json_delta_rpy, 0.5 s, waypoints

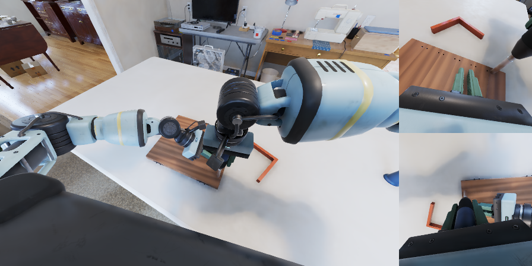R 407 1 898, 0 0 -100, 0 100 0, 32. L 476 28 795, 0 -79 -61, -100 0 0, 10. Base. Head 14 50. Camera 205 19 1255, 62 16 -77, 24 -97 0

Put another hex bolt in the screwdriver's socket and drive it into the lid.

{"right": {"position": {"x": 0.7, "y": 0.1, "z": 29.7}, "rotation": {"roll": 0.1, "pitch": -0.2, "yaw": -0.1}, "grip": 0.00}, "left": {"position": {"x": 1.2, "y": 18.3, "z": 8.7}, "rotation": {"roll": 0.5, "pitch": -0.8, "yaw": -0.8}}, "base": {"forward": 0.0, "left": 0.2, "turn_left": 0.0}, "head": {"pan": 0.1, "tilt": 0.0}}
